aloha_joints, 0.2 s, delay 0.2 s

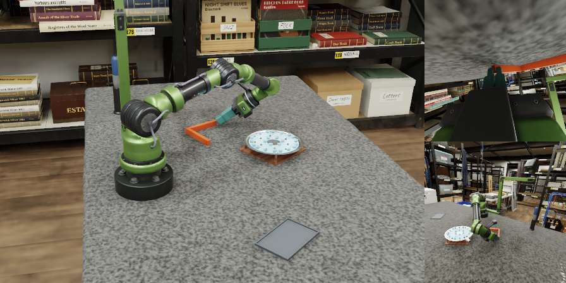R joints -27 73 21 47 -16 114 13, 318 388 786, -75 23 -62, -29 -96 0, 6. Camera -90 -1337 1534, 19 88 -43, 98 -21 1
[-0.469, 1.277, 0.361, 0.825, -0.288, 1.988, 0.234, 0.07]

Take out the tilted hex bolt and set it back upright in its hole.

[-0.382, 0.995, 0.314, 1.165, -0.082, 1.656, 0.472, 0.05]
